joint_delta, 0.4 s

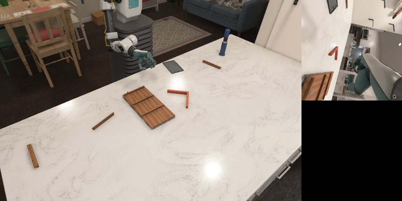R joints 18 9 110 25 -47 -78, 628 -257 139, 84 -35 -42, 46 87 18, 13, tips 18 27 106, 17 66 108, 7 44 74, -10 40 66, -21 39 60. Torso joints 276. Base. Camera 1486 -855 832, -60 43 -67, 59 81 -1

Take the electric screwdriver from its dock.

R503497505621512270499t500499501i500500500m500500500r500500500l500500499 B500500500
